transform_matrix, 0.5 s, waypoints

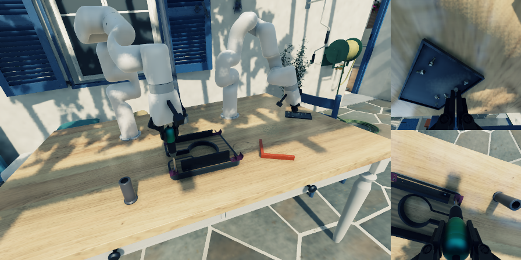R 520 -137 203, 0 0 -100, 28 -96 0, 36. L 216 714 37, 4 34 -94, -99 11 0, 2. Camera 1072 -184 487, -86 22 -46, 29 95 -8
right matrix: 0.961 0.278 0.003 0.520 0.278 -0.961 0.002 -0.137 0.004 -0.001 -1.000 0.203; gripper: 0.036
left matrix: -0.098 -0.994 0.040 0.216 -0.934 0.106 0.341 0.714 -0.344 -0.004 -0.939 0.037; gripper: 0.002

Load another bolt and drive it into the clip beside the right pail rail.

right matrix: 0.961 0.277 -0.002 0.519 0.277 -0.961 -0.002 -0.137 -0.003 0.001 -1.000 0.199; gripper: 0.000
left matrix: -0.094 -0.995 0.033 0.237 -0.948 0.099 0.302 0.680 -0.304 -0.003 -0.953 0.103; gripper: 0.000
